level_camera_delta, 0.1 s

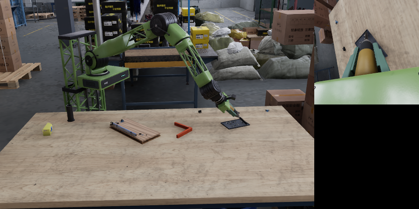R 433 750 1734, 66 71 25, -6 39 -92, 34. Base. Camera 845, -1 37 93, 100 3 0

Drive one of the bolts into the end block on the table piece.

R500501503517519508489 B500500500
